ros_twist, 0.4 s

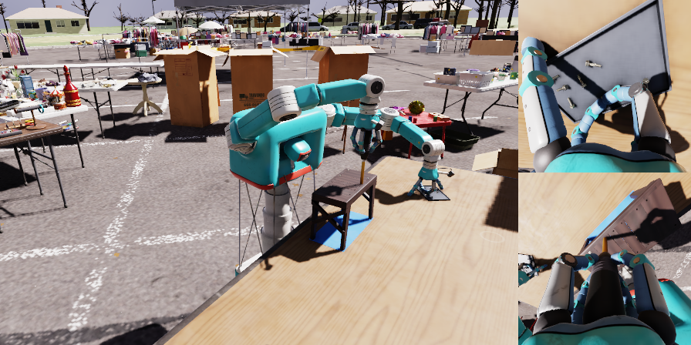R 477 -67 321, 0 0 -100, -98 -18 0, 28, tips 0 -20 122, 20 0 123, 0 21 122, -20 0 122. L 531 417 1, 0 -1 -100, 90 -43 0, 0, tips 0 6 110, 92 0 112, 0 -6 110, -90 0 114. Base. Camera 1070 -1144 722, -67 64 -38, 70 71 -2

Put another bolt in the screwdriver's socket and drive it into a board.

right_twist: {linear: {x: 0.000, y: 0.000, z: 0.000}, angular: {x: 0.00, y: 0.00, z: 0.00}}
right_gripper: {position: 0.013}
right_thumb: {thumb_x: 0.000, thumb_y: 0.000, thumb_z: 0.000}
right_index: {index_x: 0.000, index_y: 0.000, index_z: 0.000}
right_middle: {middle_x: 0.000, middle_y: 0.000, middle_z: 0.000}
right_ring: {ring_x: 0.000, ring_y: 0.000, ring_z: 0.000}
left_twist: {linear: {x: 0.001, y: -0.002, z: 0.035}, angular: {x: 0.00, y: 0.00, z: 0.00}}
left_gripper: {position: 0.000}
left_thumb: {thumb_x: 0.000, thumb_y: -0.007, thumb_z: -0.002}
left_index: {index_x: -0.019, index_y: 0.000, index_z: 0.011}
left_middle: {middle_x: 0.000, middle_y: 0.007, middle_z: -0.003}
left_ring: {ring_x: 0.016, ring_y: 0.000, ring_z: 0.009}
cmd_vel: {linear: {x: 0.000, y: 0.000}, angular: {z: 0.000}}
